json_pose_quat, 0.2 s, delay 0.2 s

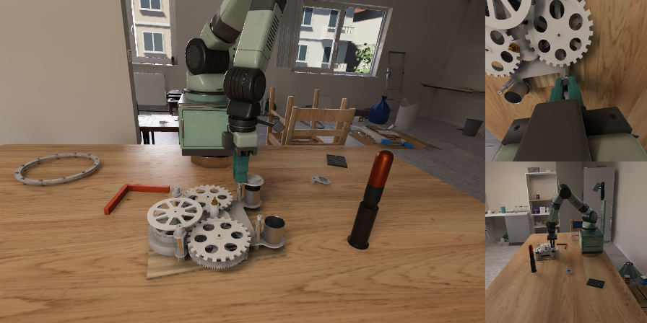R 375 44 874, 0 0 -100, -99 -13 0, 13. Camera 930 -52 1158, -90 16 -40, 15 99 6
{"arm": {"position": [0.375, 0.044, 0.874], "rotation": [0.002, -0.753, 0.658, 0.001], "gripper": 0.013}}

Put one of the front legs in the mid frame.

{"arm": {"position": [0.375, 0.044, 0.870], "rotation": [0.001, -0.753, 0.658, 0.000], "gripper": 0.000}}
